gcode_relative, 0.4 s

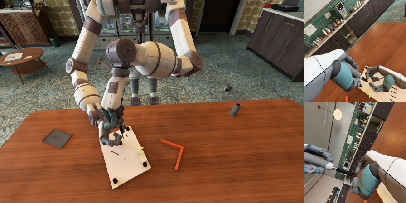R 740 -86 936, 25 95 21, 97 -24 -7, 4, tips 25 41 133, 26 76 135, 9 54 91. L 741 -84 1063, -4 7 -100, -96 27 5, 17, tips 23 -38 153, 34 -81 154, 8 -70 152. Base. Camera 1112 38 1487, -73 3 -68, 5 100 -2

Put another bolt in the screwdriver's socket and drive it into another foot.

T1 G91 G1 X-4.4 Y-15.9 Z-0.9 A-0.2 B0.3 C-0.2 S5.0
T1 M100 (thumb) -0.1 -2.4 0.5
T1 M100 (index) 0.0 1.5 0.0
T1 M100 (middle) 0.0 -0.5 1.3
T2 G91 G1 X3.7 Y-0.6 Z7.0 A0.0 B0.0 C-0.5 S1.8
